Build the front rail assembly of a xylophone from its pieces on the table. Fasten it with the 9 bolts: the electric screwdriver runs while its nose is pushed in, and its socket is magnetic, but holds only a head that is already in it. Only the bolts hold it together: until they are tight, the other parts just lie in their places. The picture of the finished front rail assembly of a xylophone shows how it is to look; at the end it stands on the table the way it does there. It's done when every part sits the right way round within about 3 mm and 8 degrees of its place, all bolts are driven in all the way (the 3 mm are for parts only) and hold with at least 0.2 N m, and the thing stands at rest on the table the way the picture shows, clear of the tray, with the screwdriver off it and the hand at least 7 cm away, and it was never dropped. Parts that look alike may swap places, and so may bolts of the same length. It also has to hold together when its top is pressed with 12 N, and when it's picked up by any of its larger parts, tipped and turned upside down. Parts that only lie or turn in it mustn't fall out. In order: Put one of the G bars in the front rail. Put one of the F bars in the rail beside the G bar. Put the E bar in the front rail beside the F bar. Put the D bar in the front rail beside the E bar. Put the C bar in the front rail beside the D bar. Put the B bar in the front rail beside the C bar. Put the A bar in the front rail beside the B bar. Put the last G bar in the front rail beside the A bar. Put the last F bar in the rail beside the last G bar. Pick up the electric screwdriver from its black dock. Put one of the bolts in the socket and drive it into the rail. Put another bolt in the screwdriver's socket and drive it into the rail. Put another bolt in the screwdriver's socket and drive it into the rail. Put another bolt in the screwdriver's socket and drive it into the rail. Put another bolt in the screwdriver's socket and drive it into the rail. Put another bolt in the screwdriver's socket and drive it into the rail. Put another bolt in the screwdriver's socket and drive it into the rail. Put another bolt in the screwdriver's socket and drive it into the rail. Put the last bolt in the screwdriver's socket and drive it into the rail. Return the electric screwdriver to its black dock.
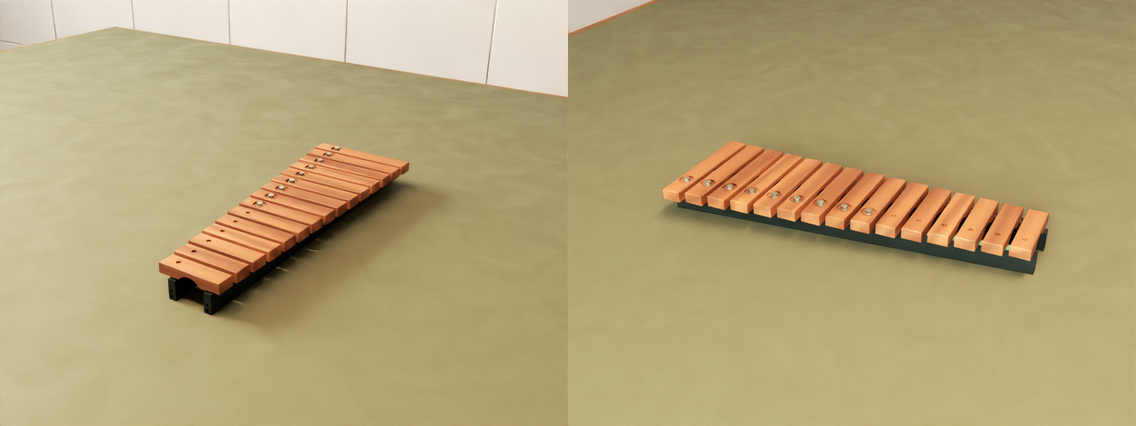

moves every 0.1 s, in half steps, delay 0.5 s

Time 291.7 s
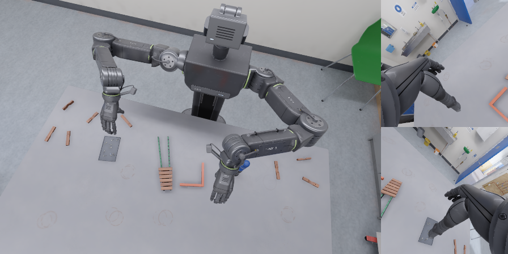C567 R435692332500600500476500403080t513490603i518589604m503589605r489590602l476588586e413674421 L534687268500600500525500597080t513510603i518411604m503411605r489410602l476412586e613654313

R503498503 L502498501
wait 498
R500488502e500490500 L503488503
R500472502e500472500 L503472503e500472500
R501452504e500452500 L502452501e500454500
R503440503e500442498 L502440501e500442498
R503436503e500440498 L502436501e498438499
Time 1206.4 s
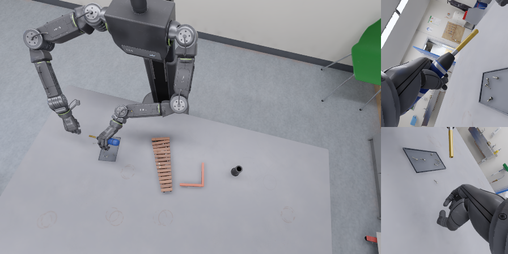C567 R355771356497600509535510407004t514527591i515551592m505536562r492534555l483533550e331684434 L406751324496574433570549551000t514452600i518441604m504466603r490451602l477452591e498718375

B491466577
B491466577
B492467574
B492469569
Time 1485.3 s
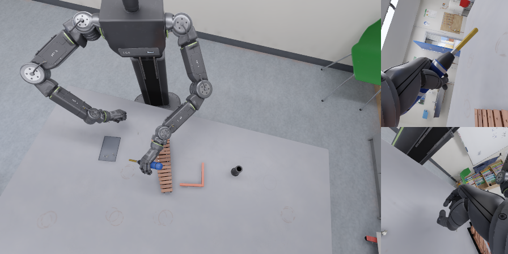C567 R415773374526596492576484563003t514528591i515551592m506537562r491534555l482533550e339687389 L462746291507570429575543550000t514452601i518441604m504466603r490451602l477453590e524712391

R535482483506544482500 L468488510488514503500
R528484480506546484500 L469490524490512502500
R520484480509546485500 L470490535490512502500
R513486480509546487500 L471490540492510502500
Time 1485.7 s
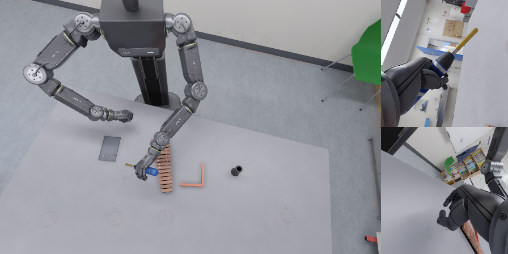C567 R425770372535592486587473541003t514528591i515551592m506537562r491534555l482533550e338691393 L457744285502566425578546542000t514452601i518441604m504466603r490451602l477453590e518710387

R507486480509546487500 L472492544492510502500
R503486481510546489500 L475492546492510502500
R497488480512546489500 L478492549494508500500
R493492481512546491500 L479490549494508501500
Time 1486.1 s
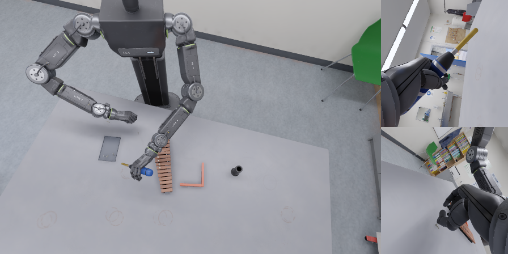C567 R431767368540589480591463517003t514528591i515551592m506537562r491534555l482533550e337695396 L451743285494561421580550532000t514452601i518441604m504466603r490451602l477453590e514712387

R489496482513546493500 L481492548494506501500
R485498483513546495500 L481494548494506501500
R480500485513546495500 L483494548496506501500
R474502486513544495500 L483496548496506501500
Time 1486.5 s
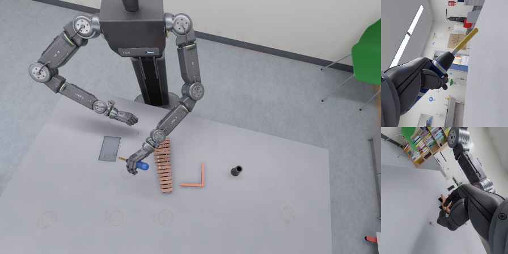C567 R433765364540588475589456490003t514528591i515551592m506537562r491534555l482533550e336700402 L446742292489556418582552525000t514452601i518441604m504466603r490451602l477453590e515716391

R470504489514544497500 L483496548496506501500
R465506492516544498500 L482494550496506501500
R462508495516546498500 L482494552496506501500
R459510500516544500500 L482492552496506501500
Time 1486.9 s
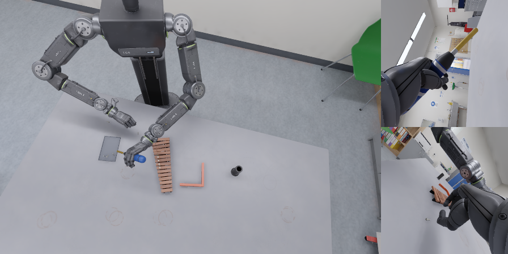C567 R431764361538588472582454466003t514528591i515551592m506537562r491534555l482533550e335704409 L443741299486553417582553520000t514452601i518441604m504466603r490451602l477453590e517720396

R457510503516544500500 L484494552496506501500
R454512506517544502500 L486494551496506501500
R451514509517544504500 L488494549
R450516513519544503500 L486496549498506500500
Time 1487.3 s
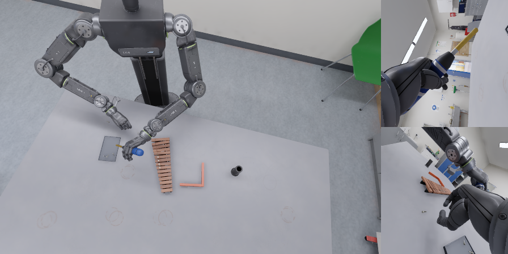C567 R426765358532590470568456442003t514528591i515551592m506537562r491534555l482533550e334706415 L439740307483551416583554516000t514452601i518441604m504466603r490451602l477453590e518723401

R448516515520542505500 L486496549498506500500
R445516520520542505500 L486496551496506501500
R444514525520542507500e492490508 L488496549496504501500
R444516531520542507500 L491496546496504501500
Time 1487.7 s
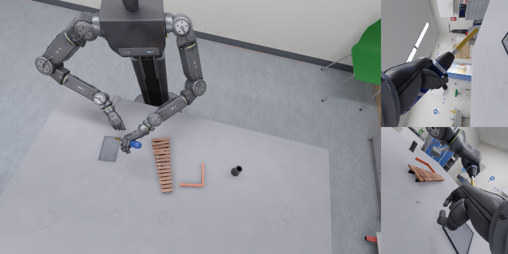C567 R418767358524593473547464420003t514528591i515551592m506537562r491534555l482533550e333707419 L435739316479548415583555511000t514452601i518441604m504466603r490451602l477453590e520726406

R443516535521542509500 L492496539
R440514540521540511500 L492494535498504500500m500505497
R439512545523540511500 L491496529
R444510545521538511500 L492496525l499500500
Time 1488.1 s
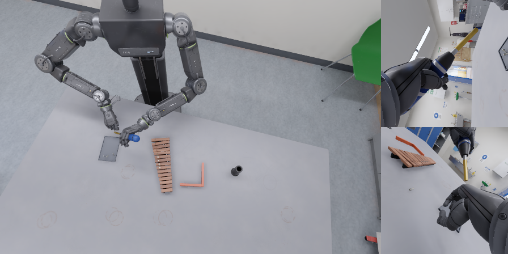C567 R408770360516596479525475407003t514528591i515551592m506537562r491534555l482533550e332706422 L433739324476547415583555507000t514452601i518441604m504466603r490451602l477453590e521729410

R453508541519532510500 L495496520498502500500m500504498
R465504532515524509500 L498496517
R482502519
Ll501500500
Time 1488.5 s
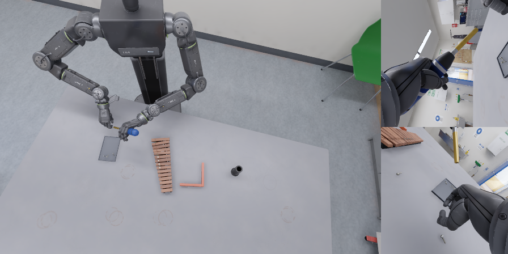C567 R397773366508599488502488401003t514528591i515551592m506537562r491534555l482533550e330704425 L431738331474545414583556505000t514452601i518441604m504466603r490451602l477453590e521731415

L502498501502500500500
hold
hold
Ll500501500
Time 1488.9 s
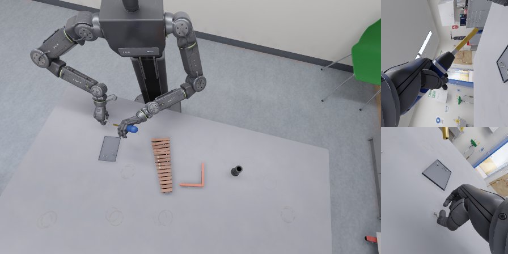C567 R389775372501600498484498401003t514528591i515551592m506537562r491534555l482533550e328702427 L429738335473544414583556503000t514452601i518441604m504467602r490451602l476452591e521732417

Li501502500
hold
hold
hold
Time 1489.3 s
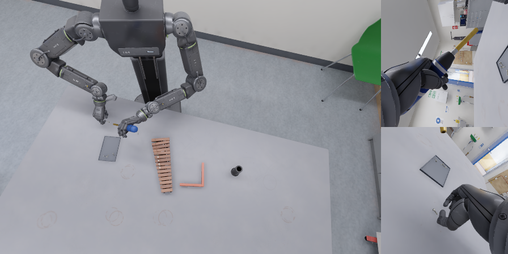C567 R387775374500600500480500402003t514528591i515551592m506537562r491534555l482533550e328702427 L429738335473544414583556503000t514452601i518441604m504466603r490451602l477452591e521732417

Ll501500500
hold
hold
hold
Ll500501499
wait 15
Lt499488494
hold
Li499503500
hold
hold
R500500502
R503510503
R505522503
R507532502500502500500
R505536503
R505532503
R502526501
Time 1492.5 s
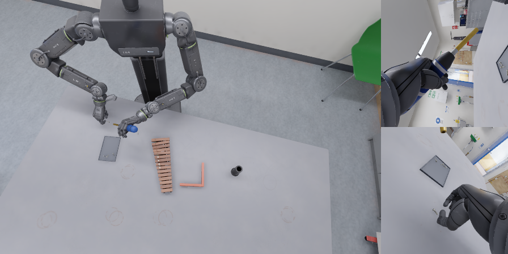C567 R387775374500600500480500402003t514528591i515551592m506537562r491534555l482533550e328702427 L429738335473544414583556503000t514452601i518441604m504466603r490451602l478452590e521732417

R502514501
hold
Ri500501500
hold
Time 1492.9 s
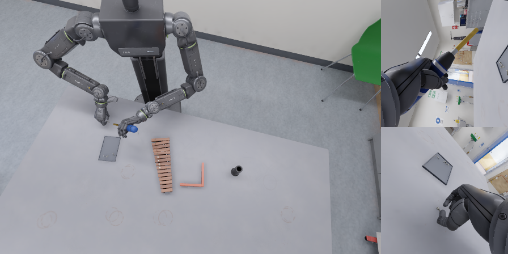C567 R388780374500600501480500402003t514528591i515551592m506537562r491534555l482533550e330705427 L429738335473544414583556503000t514452601i518441604m504466603r490451602l478452590e521732417

Rt500503499i500497499
Rt501506497i501494498m500500497r500500498l500500498
Rt501508496i501492497l501500498
Rt501506497r500500497
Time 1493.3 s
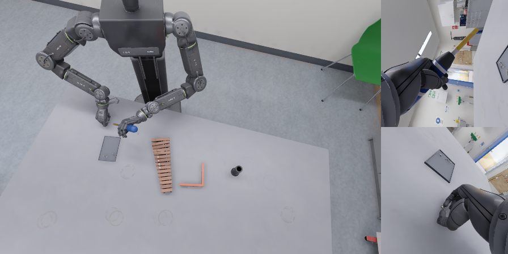C567 R388783374500600500479500402003t514528590i515551591m506537562r491534555l482533550e331707428 L429738335473544414583556503000t514452601i518441604m504466603r490451602l478452590e521732417

Rt501504499i501496499m500500497l501500498
Rr500500498
Rt500504499m500500497r500500498l500500498
Rt500503500m500500497r500500498l500500498
Rt500502500i500498499r500500498
Rt500500501i500499500m500500498r500500498l500501498
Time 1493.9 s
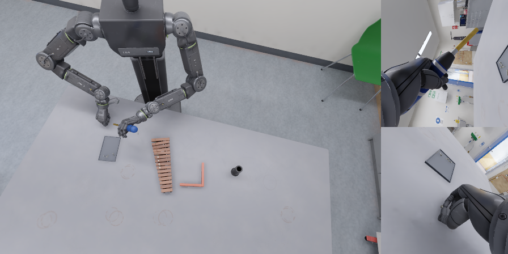C567 R388784374500600500479500402000t515534588i516546589m506537559r491534553l483533548e331707428 L429738335473544414583556503000t514452601i518441604m504466603r490451602l478452590e521732417

Rr500501499l500501499
Rt500499500i499500500m500500501l500501500
Rt500499500m500500503r500501501l500500502
Rt500498501i500501501m500500504r500500502
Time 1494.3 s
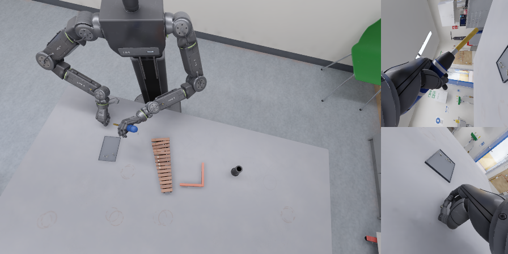C567 R388783374500600500479500402000t515534589i516545590m506537556r492534551l482533546e331707428 L429738335473544414583556503000t514452601i518441604m504466603r490451602l478452590e521732417

Rt500499501i500501501m500500504r500500503l500499503
Rt500499501i500502501
Rm500500502r500500502
Rl500500501
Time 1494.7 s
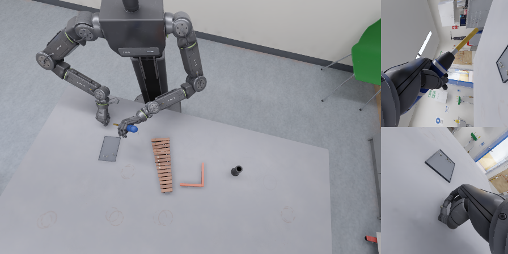C567 R388783374500600500479500402000t515534589i516546591m506537554r492534549l482534544e331707428 L429738335473544414583556503000t514452601i518441604m504466603r490451602l478452590e521732417

Rt500501500i500500501m500500502r500500501 Ll499500500
Rt500503498i500497499m499500500r500500499
Rm500500498r500500498l500501498
Rt500503499 Lt498488494
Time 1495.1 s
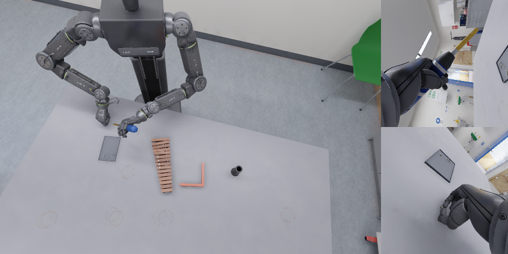C567 R388783374500600500479500402000t515532590i516546591m506537559r492534552l482533547e331707428 L429738335473544414583556503000t514452601i518441604m504466603r490451602l478452590e521732417

Rm500500497r500500498 Ll501501500
Rm500500497r500500498l500500498
hold
Rr500501498
